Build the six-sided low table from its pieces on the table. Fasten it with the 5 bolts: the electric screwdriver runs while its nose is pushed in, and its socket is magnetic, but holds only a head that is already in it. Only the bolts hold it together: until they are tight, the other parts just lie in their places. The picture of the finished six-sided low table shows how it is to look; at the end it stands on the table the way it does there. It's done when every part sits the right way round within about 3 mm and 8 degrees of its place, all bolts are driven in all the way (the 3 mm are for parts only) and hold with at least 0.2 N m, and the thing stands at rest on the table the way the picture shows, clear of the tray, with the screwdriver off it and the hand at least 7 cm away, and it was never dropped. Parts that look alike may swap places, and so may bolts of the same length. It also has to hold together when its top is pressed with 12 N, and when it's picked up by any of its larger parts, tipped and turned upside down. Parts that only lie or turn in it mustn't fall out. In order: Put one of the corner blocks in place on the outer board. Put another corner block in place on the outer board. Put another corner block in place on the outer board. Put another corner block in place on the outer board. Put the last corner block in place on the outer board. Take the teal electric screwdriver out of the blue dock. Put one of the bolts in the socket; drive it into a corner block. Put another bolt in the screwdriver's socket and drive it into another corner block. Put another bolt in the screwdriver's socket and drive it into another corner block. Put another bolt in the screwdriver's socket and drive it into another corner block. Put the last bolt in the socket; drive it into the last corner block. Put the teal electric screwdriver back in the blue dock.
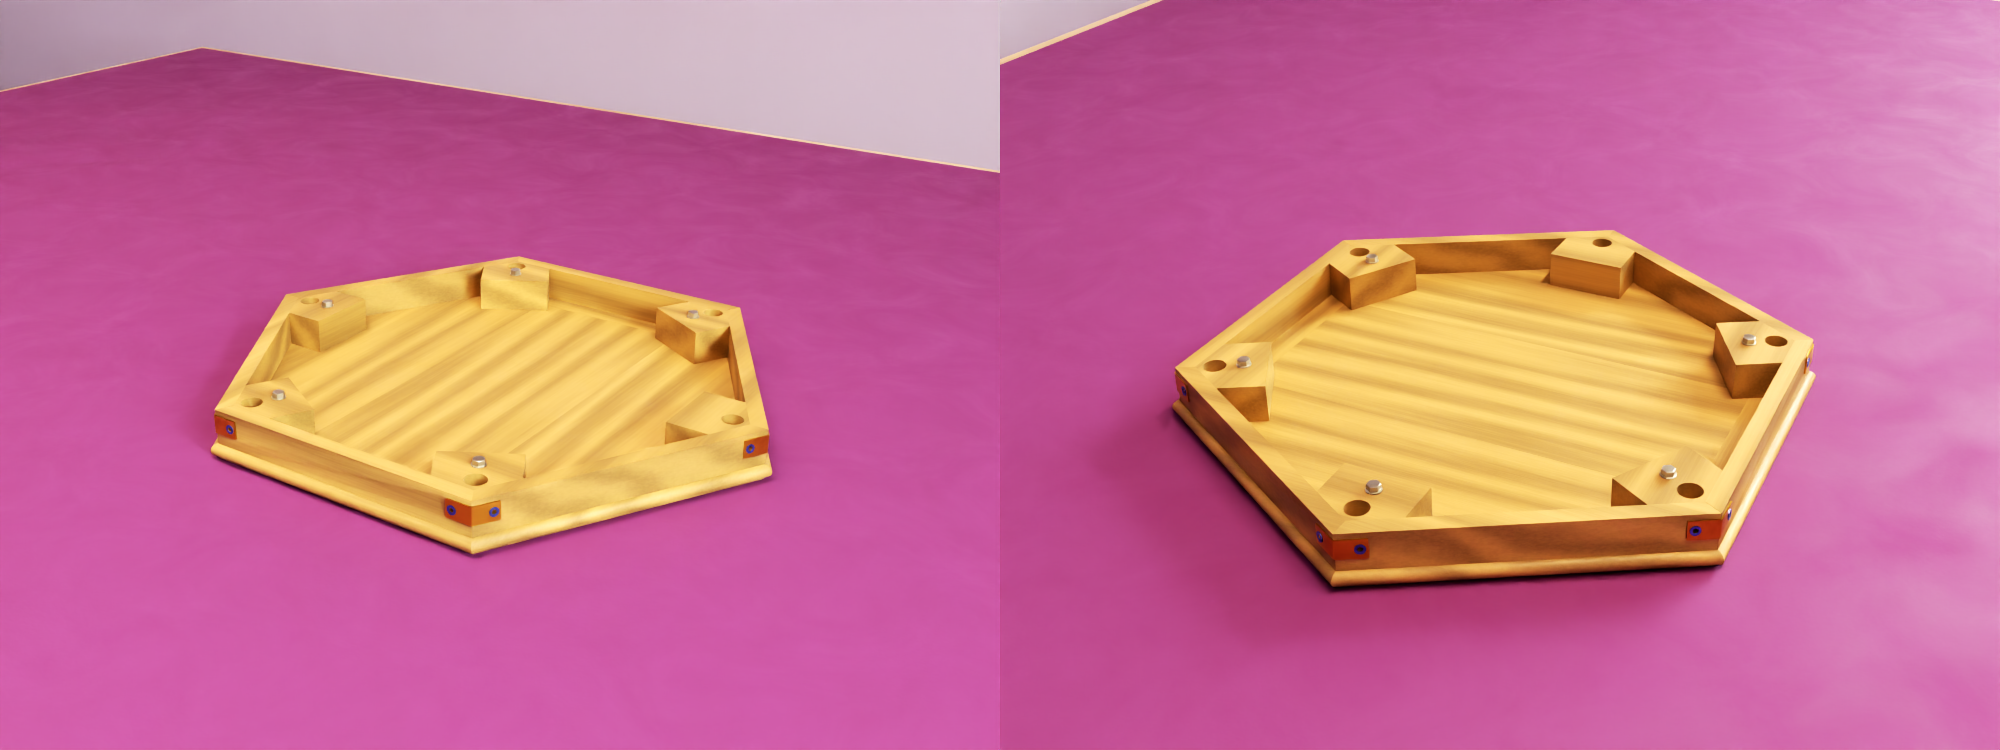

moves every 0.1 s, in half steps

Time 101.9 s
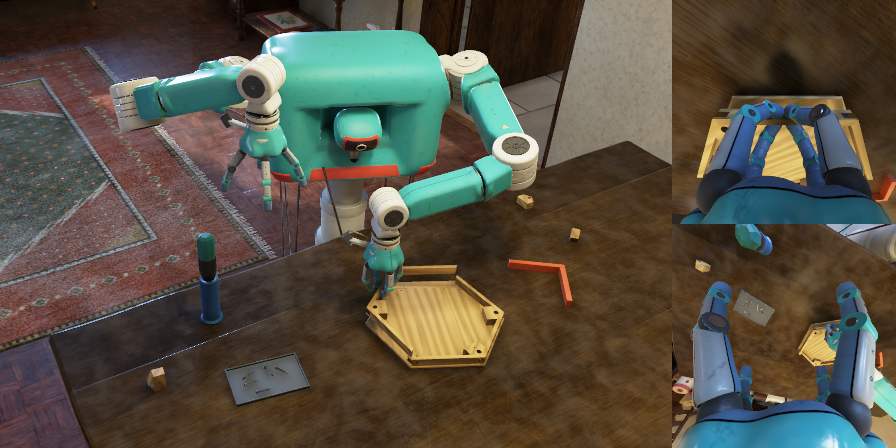C536 R469691539500600500599500516126t500427623i572500623m500572623r428500623e407664566 L530767555500600501466499594008t500509622i510500622m500488622r488500622e596697579

Lt499490494i485499491m498516490
Li485499491m498516490r515499491
Li485499491m498516490r515499491
Li485499491m498516490r515499491
Li485499491m498516490
Li485499491m498516490
Li485499491m498516490
Li485499491m498516490
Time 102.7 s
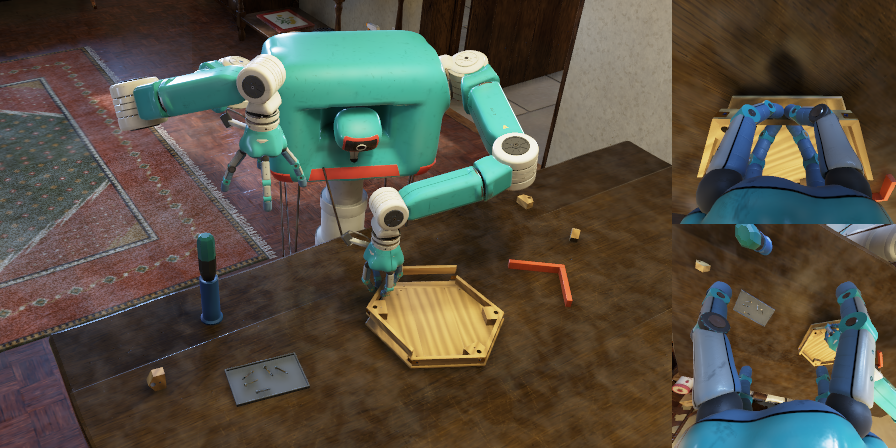C536 R469691539500600500599500516126t500427623i572500623m500572623r428500623e407664566 L530767555500600501466499594008t500510622i510500622m500488622r488500622e596697579

Li485499491m498516490
Li485499491m498516490
Li485499491m498516490
Li485499491m497516490
Li485499491m497516490
Li485499491m497516490
Li485499491m497516490
Li485499491m497516490
Lt499490494i485499491m497516490
Lt499490494i485499491m497516490
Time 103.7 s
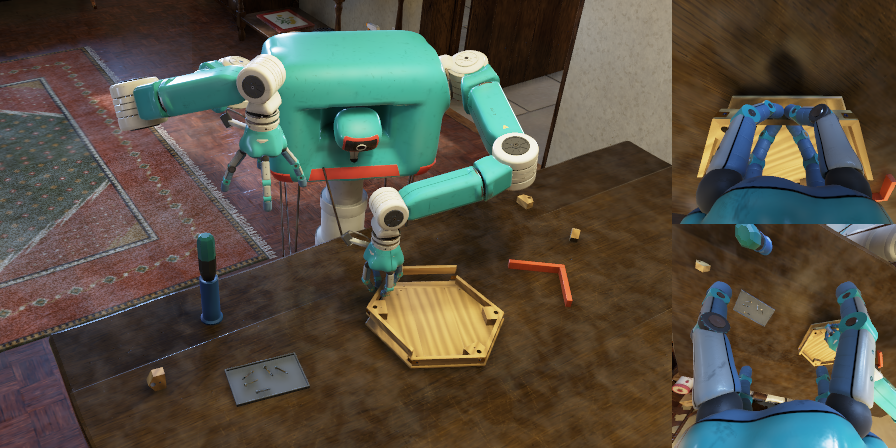C536 R469691539500600500599500516126t500427623i572500623m500572623r428500623e407664566 L530767555500600501466499594008t500510622i510500622m500488622r488500622e596697579

Li485499491m497516490
Li485499491m497516490
Li485499491m497516490
Li485499491m497516490
Li485499491m497516490
Li485499491m497516490
Li485499491m497516490
Li485499491m497516490
Li485499491m497516490
Li485499491m497516490
Li485499491m497516490
Li485499491m497516490
Li485499491m497516490
Li485499491m497516490
Li485499491m497516490
Li485499491m497516490
Li485499491m497516490
Li485499491m497516490
Li485499491m497516490
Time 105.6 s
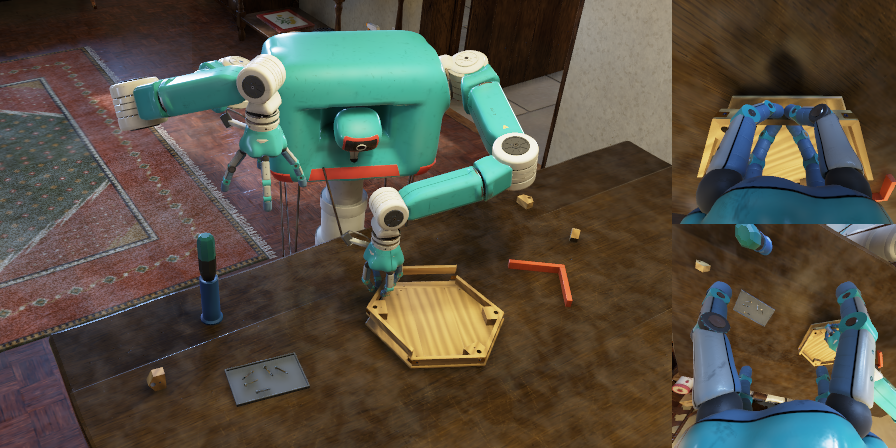C536 R469691539500600500599500516126t500427623i572500623m500572623r428500623e407664566 L530767555500600501466499594008t500510622i510500622m500488622r488500622e596697579

Li485499491m497516490r515499491
Li485499491m497516490r515499491
Li485499491m497516490r515499491
Li486499491m497516490
Li486499491m497516490
Lt499490495i486499492m497516491r515499492
Lt499490495i486499492m497516491r515499492
Lt499490495i486499492m497516491r515499492
Lt499490494i486499491m497516490r515499491
Lt499490494i486499491m497516490r515499491
Lt499490494m497516490r515499491
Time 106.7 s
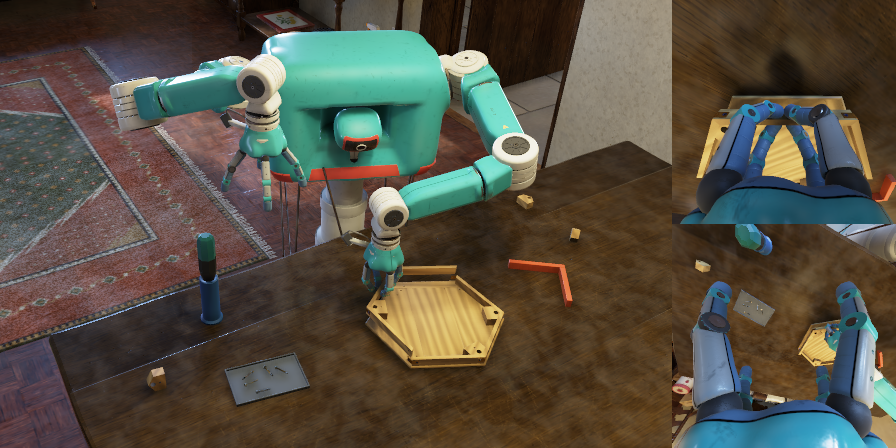C536 R469691539500600500599500516126t500427623i572500623m500572623r428500623e407664566 L530767555500600501466499594008t500510622i510500622m500488622r488500622e596697579

Li486499492m497516491r515499492
Li486499492m497516491r515499492
Li486499492m497516491r515499492
Lt499490494m497516490r515499491
Lt499490494m497516490r515499491
L500498502i486499492m497516491
L500502502496500499500t499490495i486499492m497516491r515499492
L500506502496500501500t499490495i486499492m497516491r515499492
L500508502t499490494i486499492m497516490r515499491
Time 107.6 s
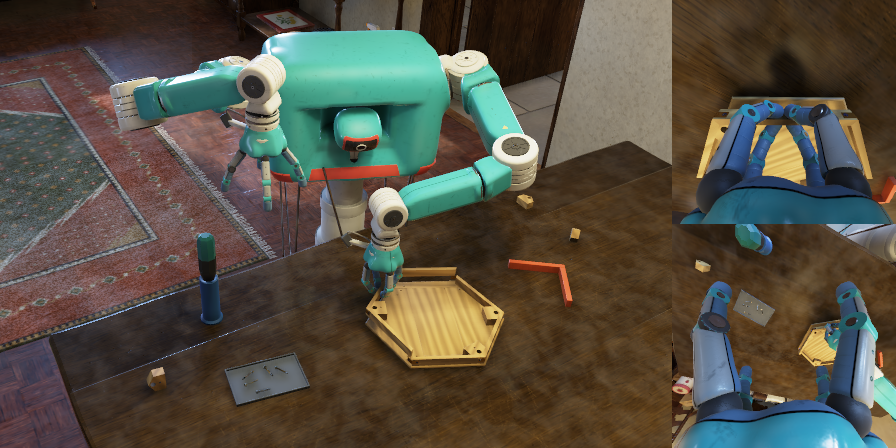C536 R469691539500600500599500516126t500427623i572500623m500572623r428500623e407664566 L530767555500600499466501594008t500510622i510500622m500488622r488500622e597698579

L502510502498500502500t499490494i486499492m497516490r515499491
L500510502497500504500t499490494i486499492m497516490r515499491
L500506502499500504500t499490494i486499492m497516490r515499491
L502500502t499490494i486499492m497516490r515499491
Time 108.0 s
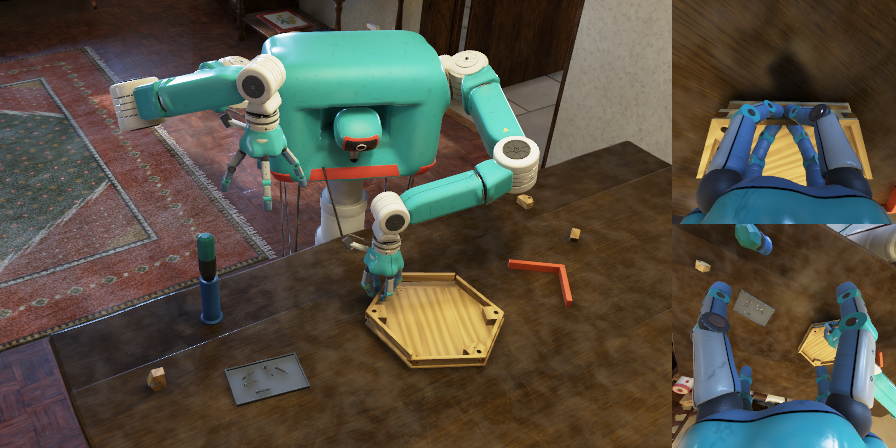C536 R469691539500600500599500516126t500427623i572500623m500572623r428500623e407664566 L530771555497600498466501594008t500510622i510500622m500488622r488500622e598700580

L504498503t499490494i486499492m497516490r515499491
L505496505t499490494i486499492m497516490r515499491
L505496505t499490494i486499492m497516490r515499491
L505496505t499490494i486499492m497516490r515499491
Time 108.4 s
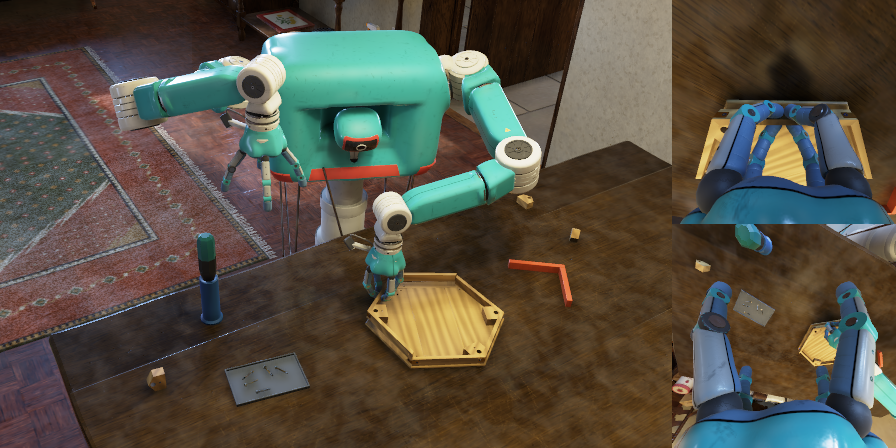C536 R469691539500600500599500516126t500427623i572500623m500572623r428500623e407664566 L531771555497600498466501594008t500510622i510500622m500488622r488500622e599700580

L505496505t499490494i486499492m497516490r515499491
Lt499490494i486499492m497516490r515499491
L503496505t500491495i484500491m500515492
L504496503502500502500
